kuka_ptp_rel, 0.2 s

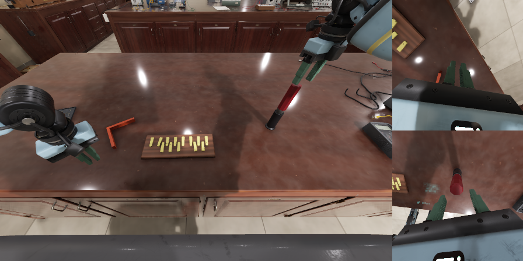R joints 130 37 -83 52 -92 105 -7, 645 -379 262, 0 0 -100, 37 -93 0, 56. L joints 142 70 -117 125 -88 81 -87, 410 330 122, 0 0 -100, -65 76 0, 12. Torso joints 367. Base. Head 0 50. Camera 206 0 504, 64 0 -77, 0 -100 0

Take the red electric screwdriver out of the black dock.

R: PTP_REL {A1 0.13, A2 -1.30, A3 -0.14, A4 -2.55, A5 -0.32, A6 -0.14, A7 -1.28}
